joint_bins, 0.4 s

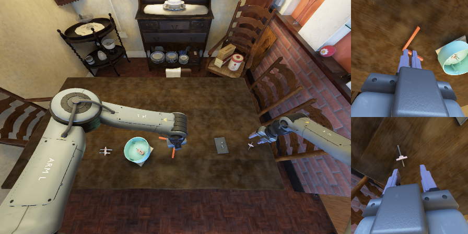R joints 81 60 -122 66 -50 16 -43, 467 -542 91, 1 8 -100, 58 81 7, 52. L joints 94 5 -117 99 -63 -1 16, 400 -3 183, 1 1 -100, -23 97 1, 9. Torso joints 748. Base. Head 0 62. Camera 224 0 862, 47 0 -88, 0 -100 0

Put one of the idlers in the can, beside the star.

125 115 121 106 128 130 113 140 128 128 128 128 128 128 128 26 127 128 128 128 128 128
